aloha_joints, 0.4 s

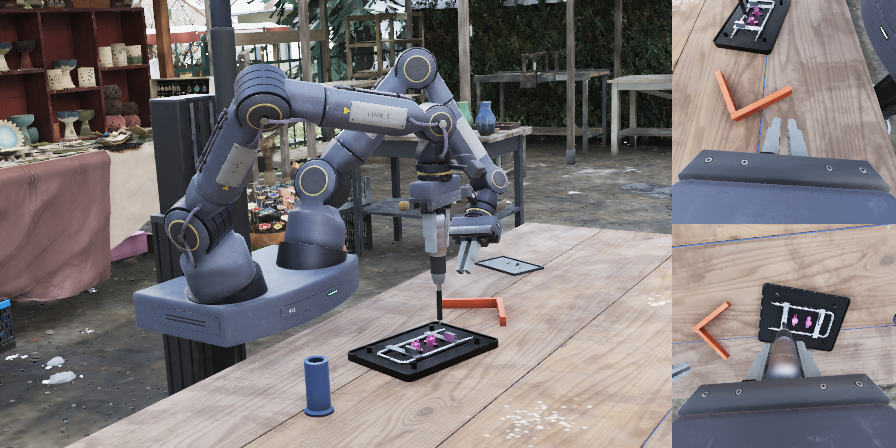R joints -7 44 34 81 -40 78 50, 489 -22 198, 0 0 -100, 0 -100 0, 35. L joints 15 32 -26 108 39 61 21, 388 272 67, 6 -68 -73, -99 5 -13, 9. Torso joints 456. Base. Camera 1277 -1398 583, -58 79 -21, 81 58 -6
[0.255, 0.565, -0.445, 1.883, 0.677, 1.068, 0.359, 0.09, -0.129, 0.762, 0.593, 1.415, -0.700, 1.362, 0.881, 0.31, 0.456, 0.000, 0.000, 0.000]

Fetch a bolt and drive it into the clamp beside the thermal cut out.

[0.212, 0.562, -0.583, 1.730, 0.471, 1.024, 0.367, 0.09, -0.122, 0.780, 0.581, 1.413, -0.711, 1.341, 0.874, 0.00, 0.456, 0.000, 0.000, 0.000]
